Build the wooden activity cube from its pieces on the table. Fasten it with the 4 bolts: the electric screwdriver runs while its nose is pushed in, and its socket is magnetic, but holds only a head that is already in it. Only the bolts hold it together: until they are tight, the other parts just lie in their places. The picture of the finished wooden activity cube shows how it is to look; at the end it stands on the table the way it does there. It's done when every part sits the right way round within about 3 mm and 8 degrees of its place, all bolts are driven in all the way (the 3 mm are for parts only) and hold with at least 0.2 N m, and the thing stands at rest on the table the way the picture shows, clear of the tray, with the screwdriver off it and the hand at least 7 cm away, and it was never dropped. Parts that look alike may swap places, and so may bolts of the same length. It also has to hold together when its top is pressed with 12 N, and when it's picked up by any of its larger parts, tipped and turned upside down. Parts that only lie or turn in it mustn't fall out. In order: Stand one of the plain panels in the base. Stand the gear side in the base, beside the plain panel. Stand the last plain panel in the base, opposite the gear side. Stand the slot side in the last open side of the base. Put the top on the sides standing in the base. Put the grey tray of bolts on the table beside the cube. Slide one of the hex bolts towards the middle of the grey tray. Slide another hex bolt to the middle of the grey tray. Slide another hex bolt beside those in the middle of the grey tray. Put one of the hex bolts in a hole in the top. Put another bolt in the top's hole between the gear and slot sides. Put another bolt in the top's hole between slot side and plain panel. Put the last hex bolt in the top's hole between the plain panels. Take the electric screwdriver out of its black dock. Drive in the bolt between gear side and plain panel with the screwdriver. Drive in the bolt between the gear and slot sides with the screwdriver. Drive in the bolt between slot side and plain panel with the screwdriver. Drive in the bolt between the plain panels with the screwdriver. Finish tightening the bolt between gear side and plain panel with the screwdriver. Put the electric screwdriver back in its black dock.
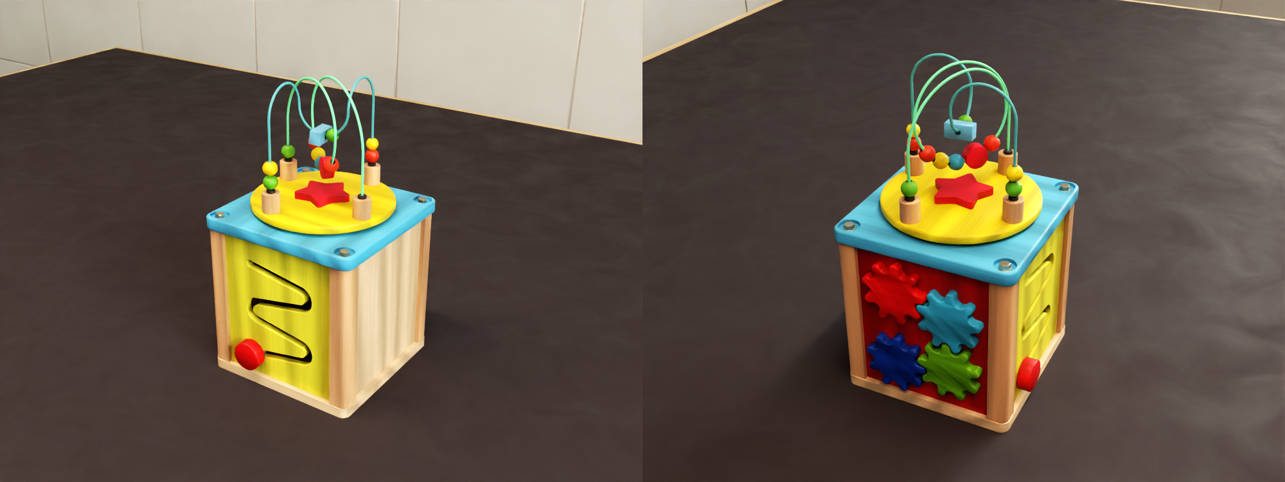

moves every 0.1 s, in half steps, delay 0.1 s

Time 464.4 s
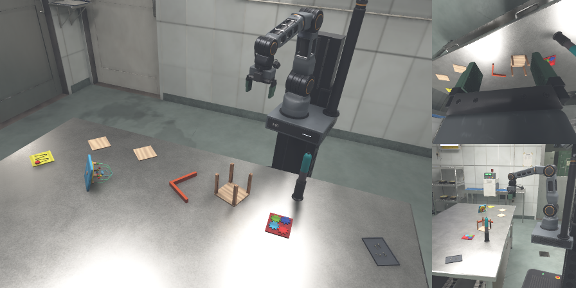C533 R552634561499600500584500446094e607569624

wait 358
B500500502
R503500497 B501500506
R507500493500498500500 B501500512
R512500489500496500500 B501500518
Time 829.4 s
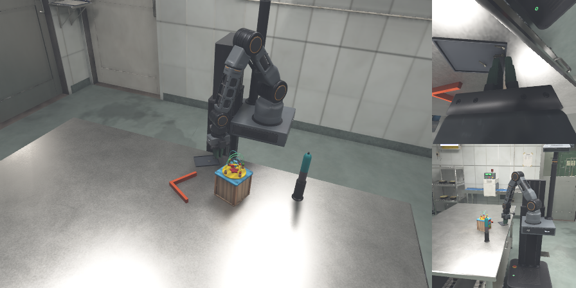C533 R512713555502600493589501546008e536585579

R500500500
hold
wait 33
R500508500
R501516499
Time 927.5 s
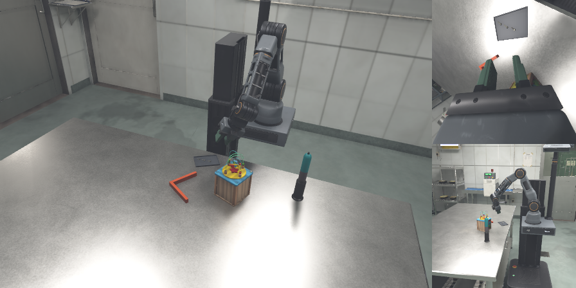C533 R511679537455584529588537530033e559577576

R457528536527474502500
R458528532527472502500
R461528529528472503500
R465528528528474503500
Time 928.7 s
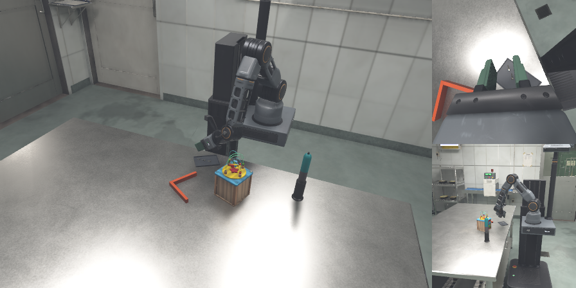C533 R489700554431561539552503586033e542594561

R496550504
R501536501
R503518500500500500500
hold
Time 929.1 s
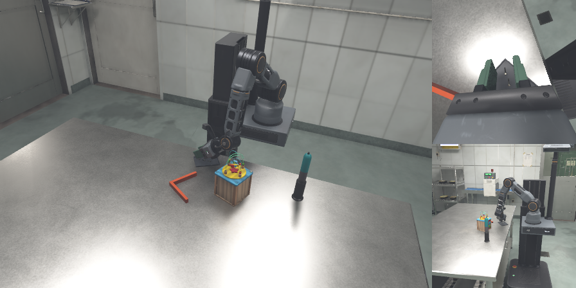C533 R489710554429559539548500587033e539600557

R500498500
hold
hold
hold
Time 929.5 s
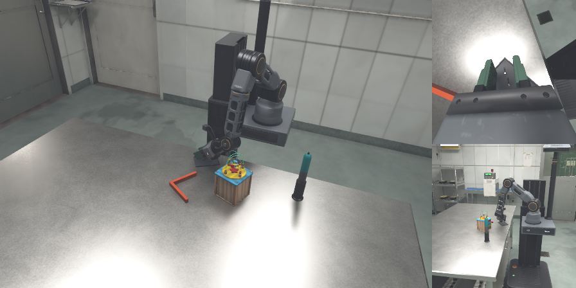C533 R489710554429559539548500587033e539600557

hold
hold
hold
hold
hold
R500500500500500500478
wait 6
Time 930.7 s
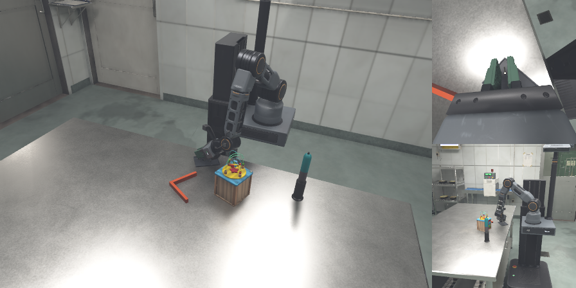C533 R489710554429559539548500587011e539600557

hold
R500502500500498500500
R499508499500496500500
R500514497500494500500
R499514496500492500500
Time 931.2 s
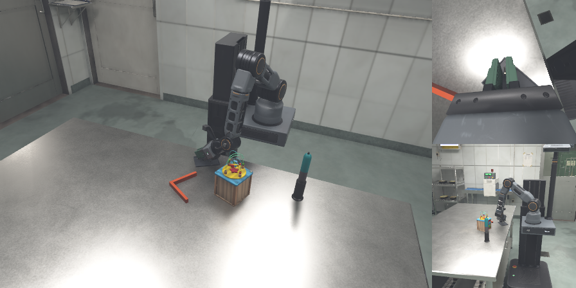C533 R488711554428559537546500589011e538601556

R500514497500494500500
R499512499
R499508499500498500500
hold
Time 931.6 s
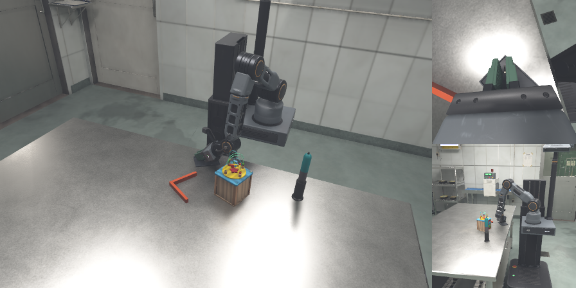C533 R488714554427559535544500590011e538602555

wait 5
R500504500500500500489
hold
hold
hold
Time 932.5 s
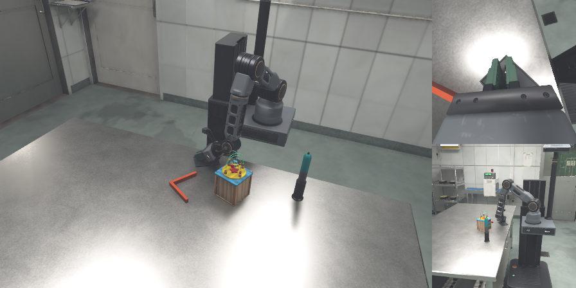C533 R488714554427559535543500590006e538603555

hold
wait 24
R500500500
R500480500
R501456501499500499500
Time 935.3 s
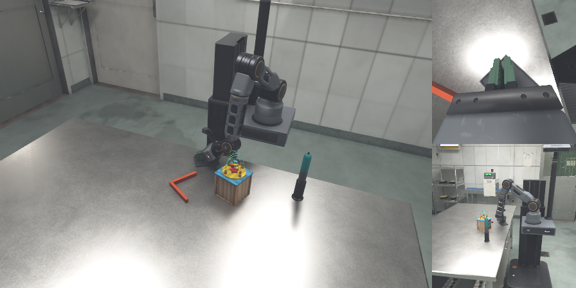C533 R488711554427559535543500590006e538601556

R504434499496502496500
R509426495493504493500
R514430486485508484500
R520438481479510476500
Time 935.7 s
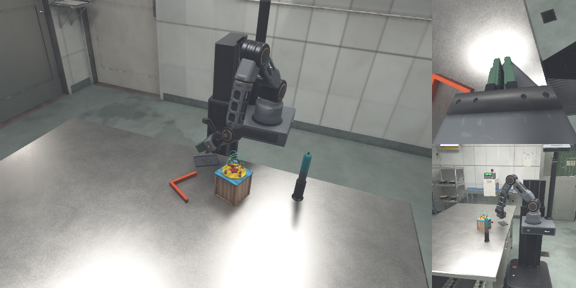C533 R490698552432565533546503589006e545588565

R523446475477510473500
R525452471475512471500
R529456467475512471500
R532458464475512471500
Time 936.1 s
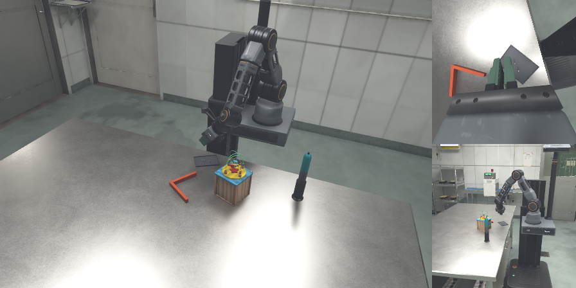C533 R496686545451584523555509583006e551579576

R536460460475512471500
R536460457477510470500
R538464455475510468500
R539466457474512470500
